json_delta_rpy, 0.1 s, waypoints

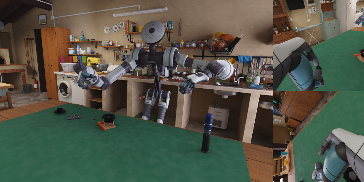R 864 -108 348, -10 98 -18, 79 -3 -61, 12, tips 24 35 133, 26 81 135, 9 54 93. L 681 463 317, 8 -45 -89, -91 32 -25, 3, tips 24 -41 133, 27 -73 136, 8 -56 79. Base. Camera 1669 665 531, -86 -46 -21, -48 88 2

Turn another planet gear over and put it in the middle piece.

{"right": {"position": {"x": 6.0, "y": -0.8, "z": 13.9}, "rotation": {"roll": 3.9, "pitch": 2.9, "yaw": -2.4}, "thumb": {"thumb_x": 0.8, "thumb_y": -1.0, "thumb_z": 0.3}, "index": {"index_x": -0.1, "index_y": 0.3, "index_z": 0.8}, "middle": {"middle_x": 0.0, "middle_y": 0.0, "middle_z": 0.1}}, "left": {"position": {"x": 12.6, "y": -28.8, "z": 4.1}, "rotation": {"roll": -3.9, "pitch": -1.2, "yaw": -0.7}, "grip": 0.00, "thumb": {"thumb_x": 1.3, "thumb_y": -6.4, "thumb_z": -2.6}, "index": {"index_x": 1.3, "index_y": 5.3, "index_z": -2.4}, "middle": {"middle_x": 0.0, "middle_y": 0.4, "middle_z": 0.2}}, "base": {"forward": 0.9, "left": 0.0, "turn_left": 0.0}}
